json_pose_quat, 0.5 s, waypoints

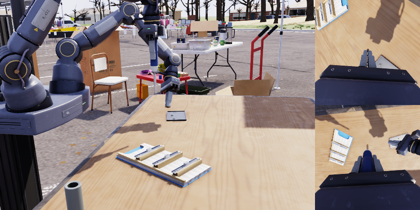R 494 79 1094, 2 0 -100, 0 100 0, 31. L 515 237 848, -2 -57 -82, -60 66 -45, 2. Base. Camera 775 -1106 1231, -22 94 -27, 98 22 -4
{"right": {"position": [0.494, 0.079, 1.094], "rotation": [0.010, 0.002, 1.000, -0.002], "gripper": 0.031}, "left": {"position": [0.515, 0.237, 0.848], "rotation": [0.102, 0.299, -0.905, 0.283], "gripper": 0.002}, "base": [0.000, 0.000, 0.000]}

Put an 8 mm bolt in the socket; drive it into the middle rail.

{"right": {"position": [0.494, 0.079, 1.095], "gripper": 0.000}, "left": {"position": [0.502, 0.160, 0.883], "rotation": [0.289, 0.488, -0.716, 0.407]}}
